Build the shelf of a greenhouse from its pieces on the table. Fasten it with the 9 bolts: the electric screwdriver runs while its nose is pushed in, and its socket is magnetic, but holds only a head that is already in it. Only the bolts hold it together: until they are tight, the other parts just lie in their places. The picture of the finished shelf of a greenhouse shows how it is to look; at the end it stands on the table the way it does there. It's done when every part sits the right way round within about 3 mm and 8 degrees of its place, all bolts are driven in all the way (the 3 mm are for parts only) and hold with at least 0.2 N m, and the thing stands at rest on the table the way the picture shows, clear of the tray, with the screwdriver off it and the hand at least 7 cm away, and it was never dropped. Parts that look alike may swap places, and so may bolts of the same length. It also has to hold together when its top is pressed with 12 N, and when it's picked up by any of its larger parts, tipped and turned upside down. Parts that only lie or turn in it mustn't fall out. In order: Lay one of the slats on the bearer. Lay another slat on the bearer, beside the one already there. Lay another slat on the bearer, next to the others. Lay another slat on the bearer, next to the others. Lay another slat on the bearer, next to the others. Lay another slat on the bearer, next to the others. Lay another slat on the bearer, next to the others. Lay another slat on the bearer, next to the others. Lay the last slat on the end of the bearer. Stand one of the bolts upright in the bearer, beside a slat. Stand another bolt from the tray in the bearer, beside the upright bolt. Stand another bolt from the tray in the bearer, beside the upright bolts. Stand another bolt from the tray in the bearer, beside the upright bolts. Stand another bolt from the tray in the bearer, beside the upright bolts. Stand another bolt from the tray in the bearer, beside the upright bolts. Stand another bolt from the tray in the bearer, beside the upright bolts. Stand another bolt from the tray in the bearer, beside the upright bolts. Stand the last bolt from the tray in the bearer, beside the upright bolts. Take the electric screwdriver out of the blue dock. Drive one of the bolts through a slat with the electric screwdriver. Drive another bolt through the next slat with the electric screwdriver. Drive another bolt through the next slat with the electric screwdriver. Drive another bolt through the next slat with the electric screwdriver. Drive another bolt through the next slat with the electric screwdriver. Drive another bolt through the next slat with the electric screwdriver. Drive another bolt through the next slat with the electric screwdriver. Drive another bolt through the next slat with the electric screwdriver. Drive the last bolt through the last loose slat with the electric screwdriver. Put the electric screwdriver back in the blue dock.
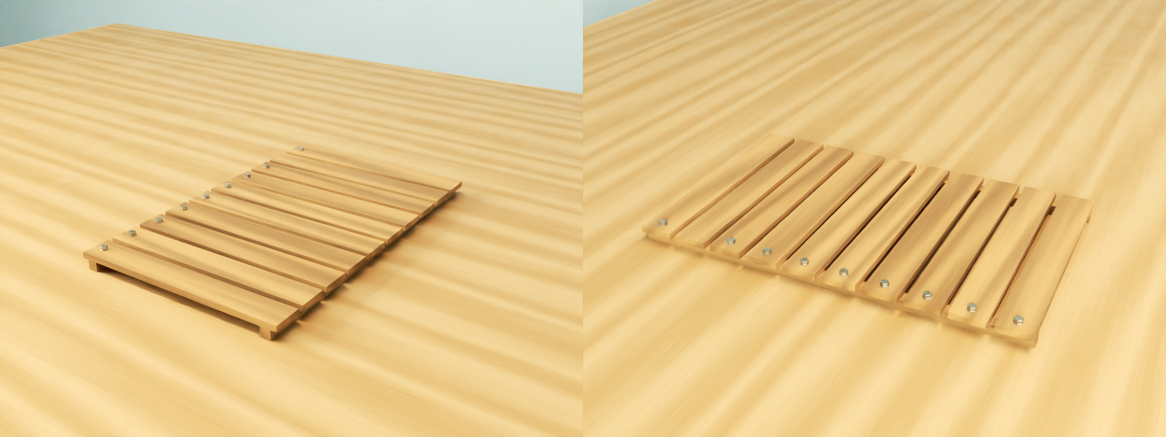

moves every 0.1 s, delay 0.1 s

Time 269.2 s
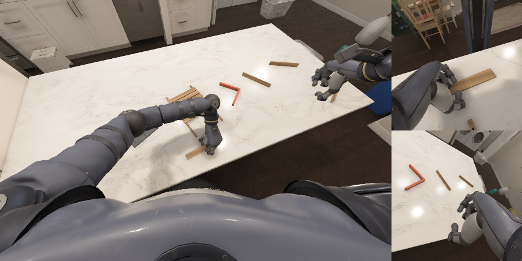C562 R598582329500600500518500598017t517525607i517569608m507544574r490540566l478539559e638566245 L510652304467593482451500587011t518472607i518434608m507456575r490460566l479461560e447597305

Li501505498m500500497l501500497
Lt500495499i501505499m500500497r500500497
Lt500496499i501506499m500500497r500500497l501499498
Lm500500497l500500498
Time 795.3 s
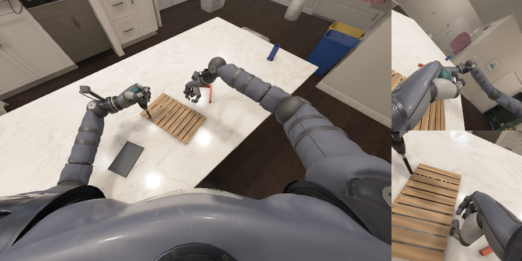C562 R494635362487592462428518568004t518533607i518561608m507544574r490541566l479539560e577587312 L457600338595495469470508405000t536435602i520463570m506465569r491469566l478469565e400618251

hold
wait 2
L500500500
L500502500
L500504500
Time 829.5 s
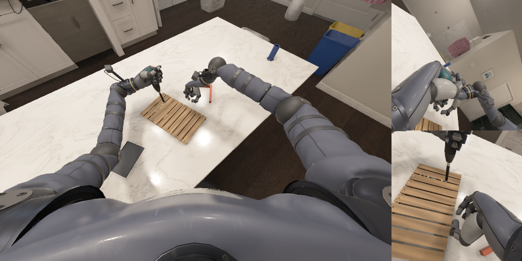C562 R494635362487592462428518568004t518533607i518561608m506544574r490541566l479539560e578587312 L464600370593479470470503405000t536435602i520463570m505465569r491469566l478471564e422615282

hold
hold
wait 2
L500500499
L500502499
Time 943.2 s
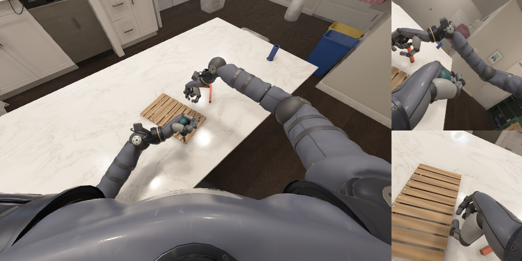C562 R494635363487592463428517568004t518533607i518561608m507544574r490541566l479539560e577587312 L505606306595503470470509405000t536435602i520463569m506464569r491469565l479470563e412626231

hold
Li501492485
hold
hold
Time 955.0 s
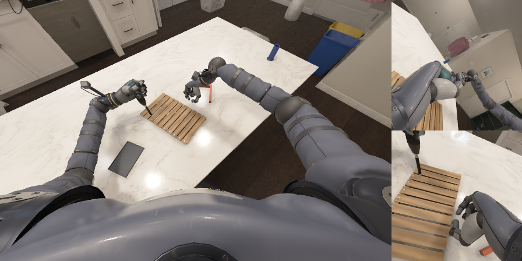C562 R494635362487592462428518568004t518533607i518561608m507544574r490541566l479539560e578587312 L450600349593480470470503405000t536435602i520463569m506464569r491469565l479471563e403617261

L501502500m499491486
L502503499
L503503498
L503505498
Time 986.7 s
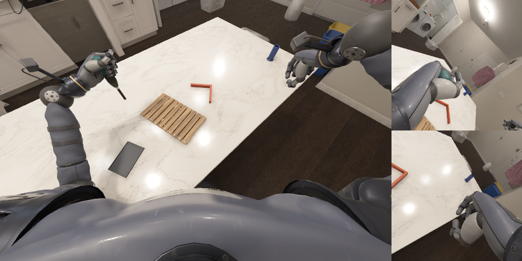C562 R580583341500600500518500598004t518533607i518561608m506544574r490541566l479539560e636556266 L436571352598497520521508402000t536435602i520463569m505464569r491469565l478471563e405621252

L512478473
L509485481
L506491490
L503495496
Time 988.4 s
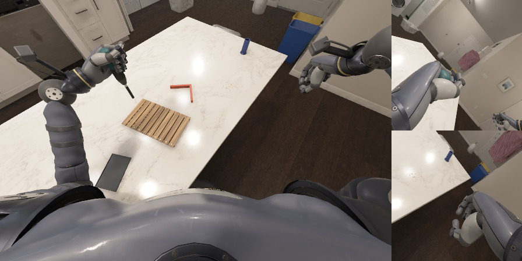C562 R590583334500600500526500596004t518533607i518561608m507544574r490541566l479539560e638551257 L452562345599497511512509401000t536435602i520463569m506464569r491469565l479470563e403619251

R512500490500503500500 L514499504500503501500m499492486e506502511 B500500426
R511500490500503500500 L512499504500503501500 B500500421
R508500492 L510500503 B500500419
R507499494500501500500 L507499502500501501500l499489484 B500500417
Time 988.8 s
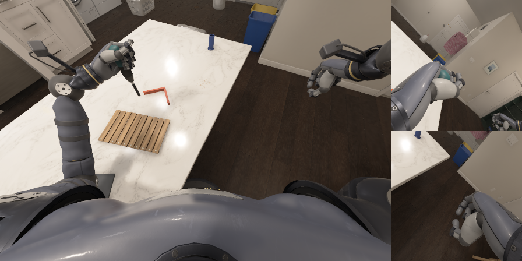C562 R595583330500600500530500595004t518533607i518561608m506544574r490541566l479539560e639548250 L458562347600497507507508401000t536435602i520463569m505464569r491469565l479470563e405620255

R505499495500501500500 L505499500500501501500 B500500417
L503499500 B500500417
B500500418
R499500500 L498499499i502492485 B500500421
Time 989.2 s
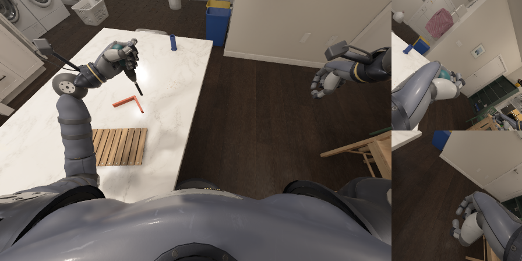C562 R597583329500600500531500595004t518533607i518561608m507544574r490541566l479539560e639546247 L460562347600497506506508401000t536435602i520463569m505464569r491469565l478470563e405619257

R497500502 L496499498500499501500 B500500425
R494500504500499500500 L493499497500498501500 B500500431
R492499507500498500500 L490500497500498500500m500491486 B500500436
R490499508500497499500 L488500496500498500500 B500500443
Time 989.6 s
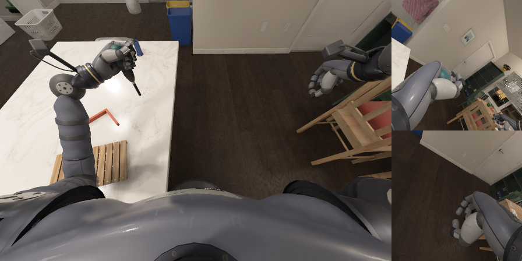C562 R595583330500600500530500595004t518533607i518561608m506544574r490541566l479539560e639547248 L458561347600497508508508401000t536435602i520463569m505464569r491469565l478470563e405619257

R489500509500497499500 L487500495500497501500 B500500451
R487500510500497500500 L486499494500496501500 B500500460
R485500511500497500500 L484499493500496500500 B500500468
R484499512500496500500 L483499492500497500500i501492485 B500500477
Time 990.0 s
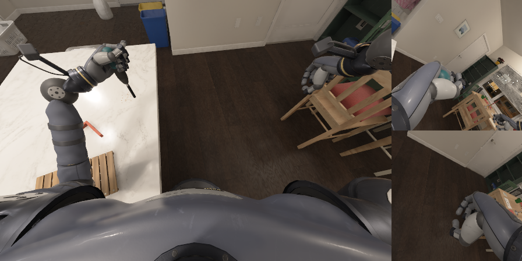C562 R589583335500600500525500597004t518533607i518561608m506544574r490541566l479539560e638552254 L451561344599497513513508401000t536435602i520463569m505464569r491469565l478470563e404620254

R484500512500496500500 L482500492500496501500 B500500487
R482500512500496500500 L481500491500496501500 B501500496
R482500511500496500500e494505521 L482499491500496500500 B506500502
R485499510500496500500 L486499493500497500500e497501490 B512500505
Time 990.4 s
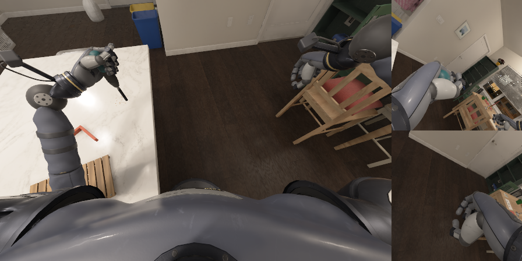C562 R583583339500600500520500598004t518533607i518561608m507544574r490541566l479539560e637555261 L445562341598497518518508402000t536434602i520463569m505464569r491469565l478470563e402620249

R490501509500497500500e497502512 L491500496500498501500 B520500507
R494502507500498500500 L494502499t498495497 B527500509
R496499506 L495499499500499501500 B535500512
R495501504500499500500 L495500498 B541501514
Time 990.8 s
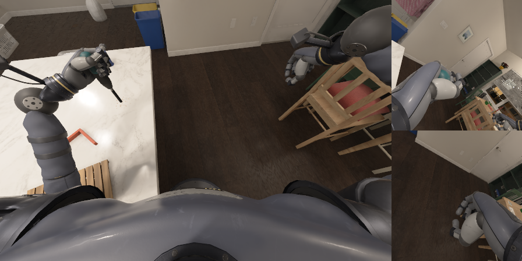C562 R579582342500600500516500599004t518533607i518561608m507544574r490541566l479539560e635555265 L441561339598497521521509403000t536434602i520463569m505464569r491469565l478470563e401620245

R495501504500499500500 L495500498500499500500 B548501516
R496501504500499500500 L496501500 B553501517
R497500503 L498500500500499501500 B558501518
R498500502 L498500500 B562501520
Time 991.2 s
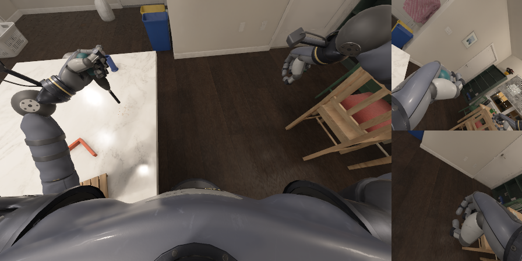C562 R577582344500600500515500599004t518533607i518561608m506544574r490541566l479539560e634556270 L439561338597497523523509403000t536434602i520463569m505464569r491469565l478470563e401620244

R498500501500499500500 L498499499 B566501521
R497500502 L497500499500499500500 B569501522
R497501502 L497500499m501491486l500489485 B572502523
R498500502 L498500499 B573502524
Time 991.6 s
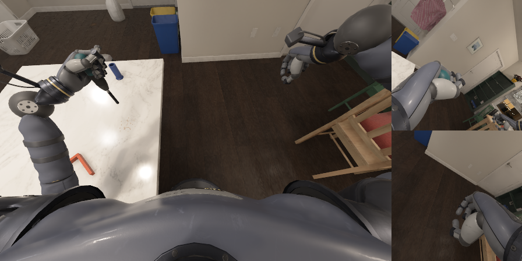C562 R576582344500600501514499599004t518533607i518561608m506544574r490541566l479539560e634556271 L438561338597496524524509403000t536434602i520463569m506464569r491469565l479470563e401620243

R498500501 B574502523
B574502522
R500500499 B573502523
Lm500491486 B571502522
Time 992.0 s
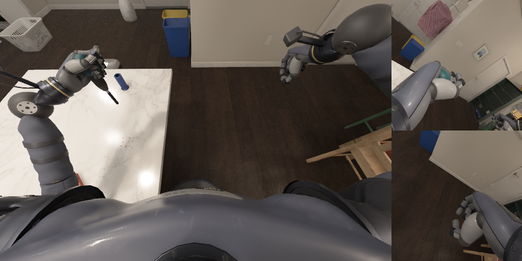C562 R576582344500600500514500599004t518533607i518561608m507544574r490541566l479539560e634556266 L438561338597496524524509403000t536434602i520463569m506464569r491469565l479470563e401620240

R501500499 L500499500 B568501521
R501499498 L501499500i502492486 B565501520
R502499497 Lt498495498 B561501520
Lm499491487l499489485 B557501519
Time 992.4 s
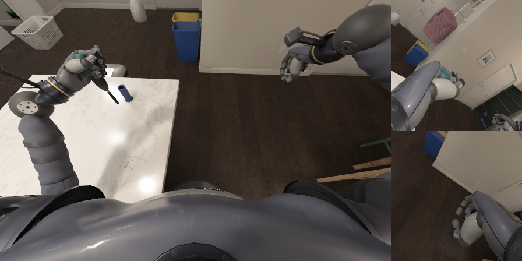C562 R576582344500600500514500599004t518533607i518561608m507544574r490541566l479539560e634556266 L438561338597496524524509403000t536435602i520463569m506464569r491469565l479470563e401620241

R501499498 L501499499i501492486 B552501517
R502499497500501500500 L503499500500501501500 B546501515
R503499496 L504499500 B539501512
R505499495500501500500 L504498500500501501500t498495496 B533501509
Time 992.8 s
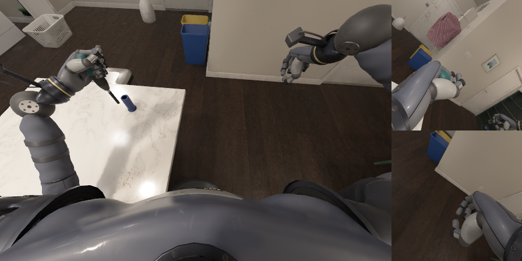C562 R577582343500600500515500599004t518533607i518561608m507544574r490541566l479539560e634556267 L439561338597497523523509403000t536435603i520463569m505464569r491469565l478470563e401620241

R505499495 L504498500 B526501508
R505499495501501500500 L504498501500501501500 B518500505
R505499495 L505499501 B511500502
R505498494500502500500 L505498500500501500500
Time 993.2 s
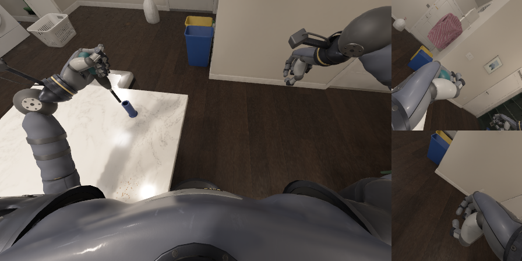C563 R579583342500600500516500599004t518533607i518561608m507544574r490541566l479539560e635555267 L440561339598497522522509403000t535434602i520463569m505464569r491469565l478470563e401620244

R503499496500501500500 L504498499500501500500
hold
Lm500491487
R500500500
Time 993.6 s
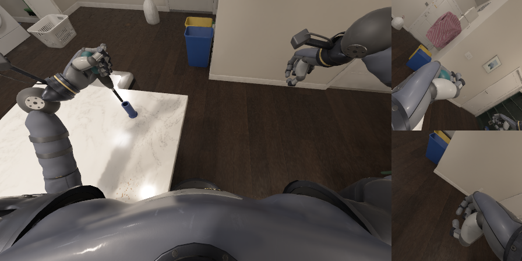C562 R580582342500600500517500598004t518533607i518561608m506544574r490541566l479539560e635555267 L442561340598496521521509403000t535434602i520463569m505464569r491469565l478470563e401620247

hold
R501500499
L501499500
R501499499
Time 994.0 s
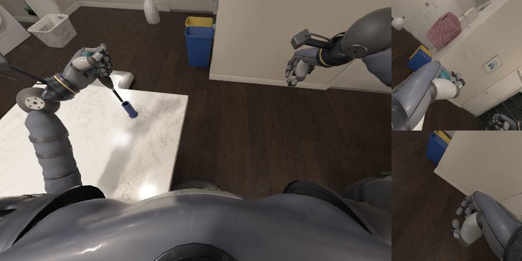C562 R580582342500600500517500599004t518533607i518561608m506544574r490541566l479539560e636555266 L441561340598496521521509403000t535434602i520463569m505464569r491469565l478470563e401620246

hold
R500500500
Lt498496498
L500500500
L497503503
L493507507
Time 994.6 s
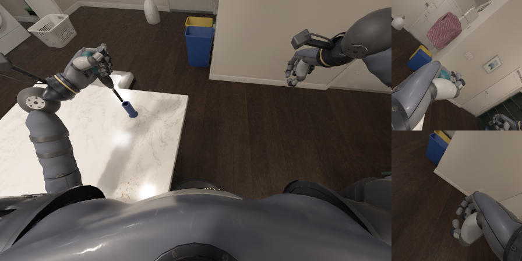C562 R580582342500600500517500599004t518533607i518561608m506544574r490541566l479539560e636555266 L442561340598496521521509403000t535435602i520463569m505464569r491469565l478470563e401620247

L488514514
L484521520
L481525524500499501500m501491487
L481526525
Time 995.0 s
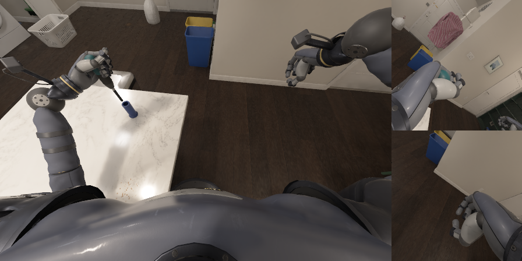C562 R580582342500600500517500599004t518533607i518561608m506544574r490541566l479539560e636555266 L436568347598496521521509403000t535435602i520463569m505464569r491469565l478470563e403620248

L485524521
L489522516499499501500
L494515508i502492486m500491487
L498510502
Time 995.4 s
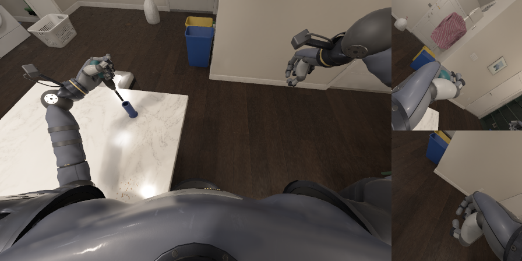C562 R580582341500600500517500599004t518533607i518561608m506544574r490541566l479539560e636555266 L430579356598497522522508403000t535435602i520463569m506464569r491469565l478470563e405621252

L499505500r499489490
L500503500
hold
L500500499
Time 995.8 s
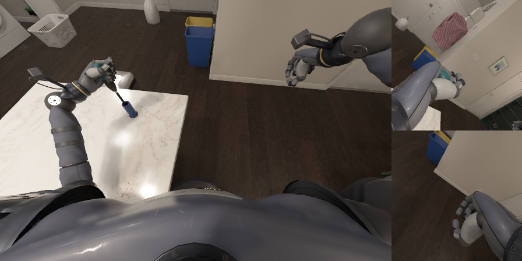C562 R580582341500600500517500599004t518533607i518561608m507544574r490541566l479539560e636555266 L430581356597497522522508403000t535435602i520463569m506464569r491469565l478470563e406621252

Lm499491487
hold
Li501492486
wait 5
L501500500
L501502500m500491487
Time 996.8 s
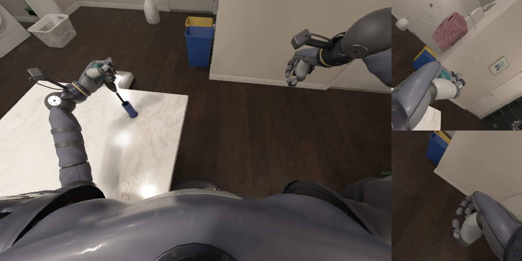C562 R580582341500600500517500599004t518533607i518561608m506544574r490541566l479539560e636555266 L429581356597497522522508403000t535435602i520463569m505464569r491469565l478470563e406621252

L502504500
L501505500
L501506500
L501506500
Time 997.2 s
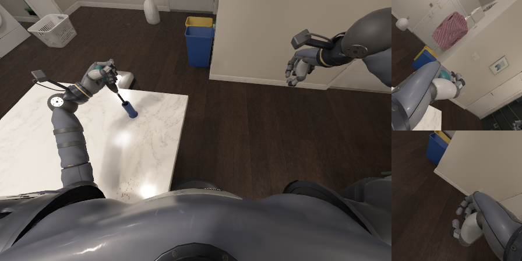C562 R580582341500600500517500599004t518533607i518561608m507544574r490541566l479539560e636555266 L430583356597497522522508403000t535435602i520463569m505464569r491469565l478470563e407622251

L501506500
L501505500t499496497
L501505500
L500505499
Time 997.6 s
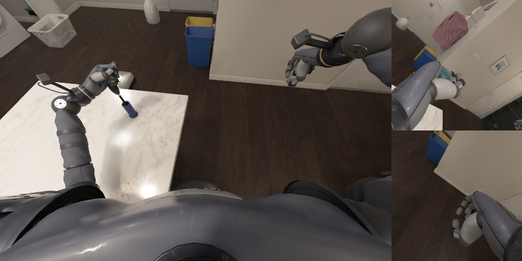C562 R580582341500600500517500599004t518533607i518561608m507544574r490541566l479539560e636555266 L430585356597497522522508403000t536435602i520463569m505464569r491469565l478470563e408623251

L500505499r498489489
hold
L500500500
Lt498496498
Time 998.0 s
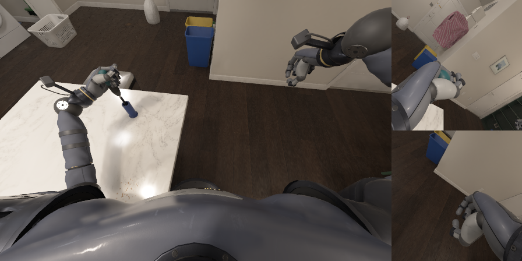C562 R580582341500600500517500599004t518533607i518561608m507544574r490541566l479539560e636555266 L430587356597497522522508403000t536435601i520463569m505464569r491469565l478470563e409623250

hold
L500500500
L500506499
L500513499
L500522500
L501527500l500488485
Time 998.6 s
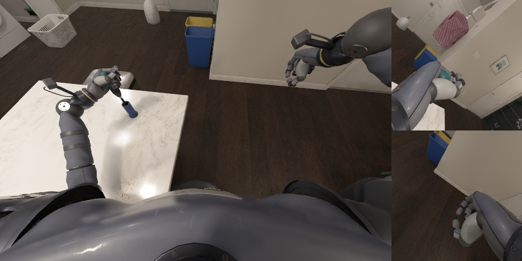C562 R580582342500600500517500599004t518533607i518561608m507544574r490541566l479539560e636555266 L430590356597497522522508403000t535435602i520463569m505464569r491469565l478470563e410624250

L501524500r499489490
L500517499
L500508499
Lm501491487
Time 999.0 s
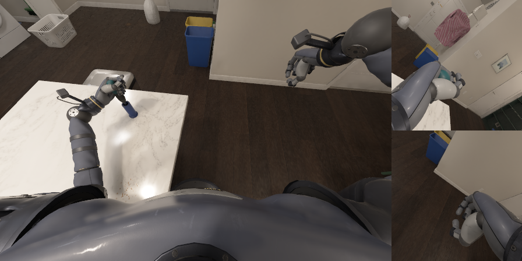C562 R580582341500600500517500599004t518533607i518561608m506544574r490541566l479539560e636555266 L430600356597497522522508403000t535435602i520463569m505464569r491469565l479470563e413626249

hold
Li502492486l499489485
hold
Lm500491487
hold
L500500500
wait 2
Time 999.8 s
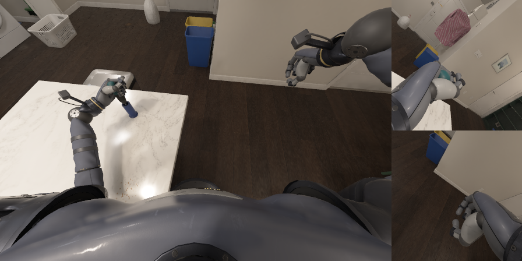C562 R580582341500600500517500599004t518533607i518561608m507544574r490541566l479539560e636555266 L430601356597497522522508403000t536435602i520463569m506464569r491469565l479470563e414626248

L500501500i501492486m499491487r499489489
L500503500
L500504500
L500505499
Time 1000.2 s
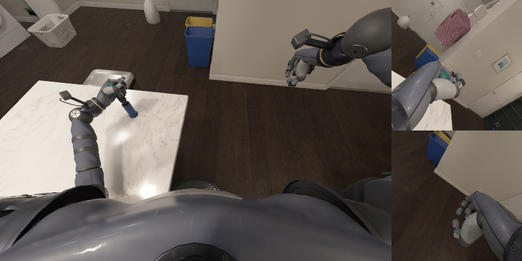C562 R580582341500600500517500599004t518533607i518561608m506544574r490541566l479539560e636555266 L430602356597497522522508403000t535435602i520463569m505464569r491469565l479470563e414626249

L500505499
L500504499
L500504500
L500504500
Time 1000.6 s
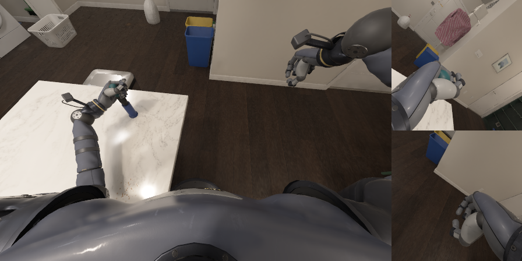C562 R580582342500600500517500599004t518533607i518561608m507544574r490541566l479539560e636555266 L430604356597497522522508403000t535435602i520463569m505464569r491469565l479470563e415626248

L500504500
L499503500m500491487
hold
L499501501
hold
L499501501501500500500t499500500i501496495m500497496r499496496l499493492
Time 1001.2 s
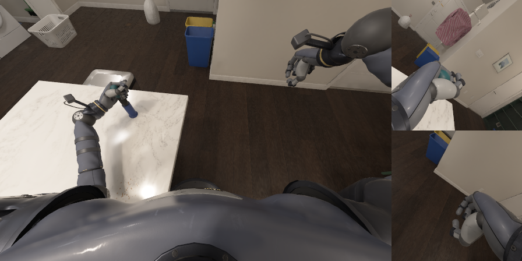C562 R580582342500600500517500599004t518533607i518561608m507544574r490541566l479539560e635555266 L430605356597497523523508403000t535435602i520463569m505464569r491469565l479470563e415626248

Lt502498500i500499500m500497498
Lt513489496i502486532m500496520r500498504l500494494
Lt521477487i505443549m499463552r498482539l498493513
Lt519468478i508407530m499406545r493432554l489465538
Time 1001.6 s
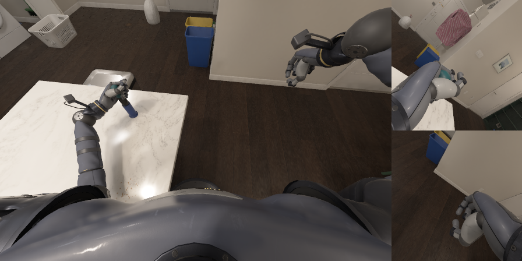C562 R580582342500600500517500599004t518533607i518561608m506544574r490541566l479539560e635555266 L430605356597497523523508403000t550429601i522448605m505459596r491467578l477468568e415626248

Lt507467472i505410494m499390508r493399530l482424529
Lt493471476r495412496l484417503
Lt487484488l489445482
Lt489494497i500495495m500492492l500480485
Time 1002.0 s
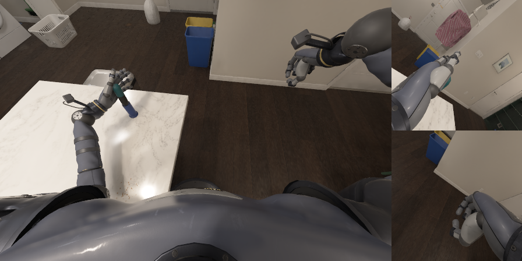C562 R580582342500600500517500599004t518533607i518561608m507544574r490541566l479539560e635555267 L430605356597498523523509403028t562399575i527359600m504351607r483368609l460388595e415626249

Lt492496499i500498497r499491491l501495495
L499504502t491496500
L496504503t492497500
L489504505t492498502i500501500
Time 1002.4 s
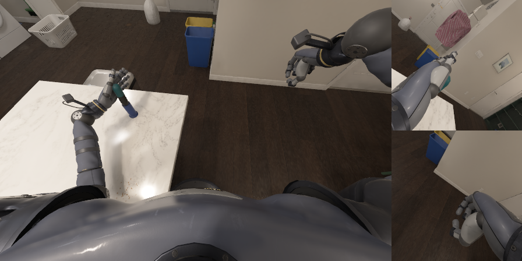C562 R580582342500600500517500599004t518533607i518561608m507544574r490541566l479539560e635555267 L429604356597498523523510403028t557396573i527359600m504347602r483356598l460378585e415626249

L483502508t494500503i500501500
L476496510i500497496
L472486509t500500501
L468480508t504501499
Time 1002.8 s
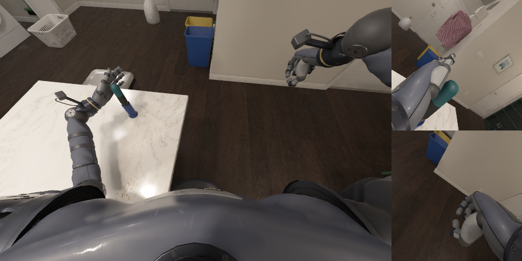C562 R580582341500600500517500599004t518533607i518561608m507544574r490541566l479539560e636555266 L421603359597497523523509403026t550395576i526361602m504347602r482356598l460378585e412624252

L465477508t505501499
L470480507t506502499
L480486505
L490492502t501500499
